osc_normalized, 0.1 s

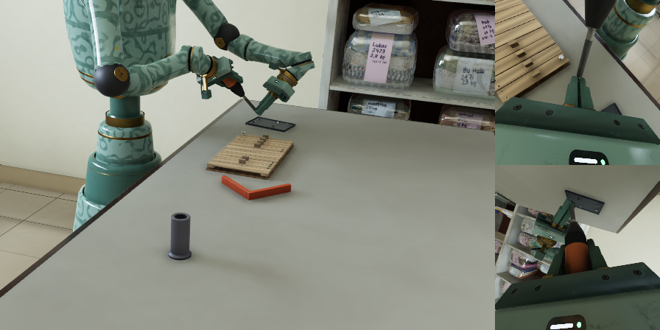R 347 55 179, 39 80 -44, -84 13 -52, 37. L 422 110 83, -52 -45 -72, -65 76 0, 3. Base. Camera 902 -1881 643, -23 91 -34, 96 27 6

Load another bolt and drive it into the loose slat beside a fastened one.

[0.000, 0.000, 0.000, 0.000, 0.000, 0.000, 1.00, -0.012, -0.013, 0.011, 0.000, 0.000, 0.000, 0.89, 0.000, 0.000, 0.000]
